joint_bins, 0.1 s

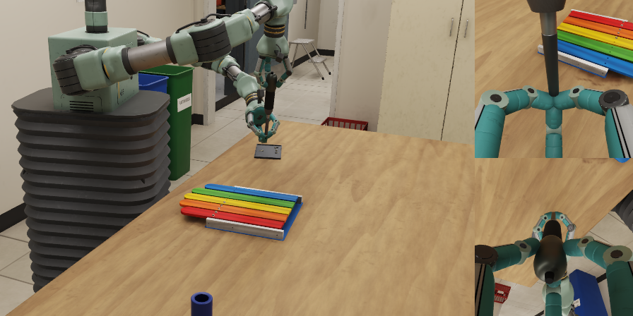R joints 105 6 -82 67 -110 116 39, 535 55 1085, -4 23 -97, -97 22 9, 28, tips 0 -26 145, 18 9 143, -18 10 143. L joints 78 54 -96 108 -75 24 -109, 528 99 894, 31 -81 -50, -77 -52 37, 0, tips 0 7 133, 6 -4 133, -6 -4 132. Torso joints 314. Base. Camera 621 -1565 1421, -10 94 -34, 99 12 2

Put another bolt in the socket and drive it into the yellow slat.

128 127 129 128 127 129 143 24 128 128 128 128 128 128 128 128 128 128 128 128 128 128 128 128 0 128 128 128 128 128 128 128 128 128 128 128 128 128
